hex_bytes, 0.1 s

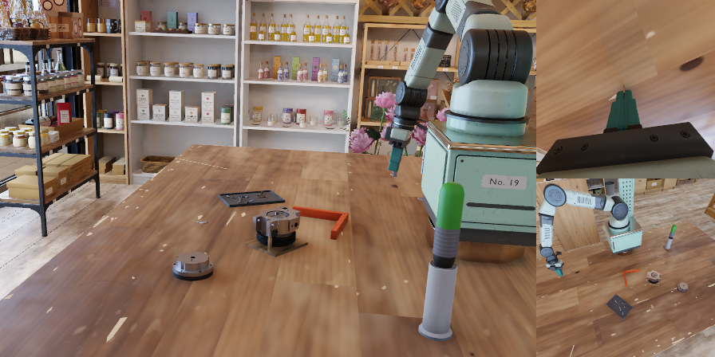R 394 399 1686, -13 99 5, -38 0 -92, 1. Camera 430, 1 26 97, 100 -3 0

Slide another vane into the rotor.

7ED8197A8800800800FFF
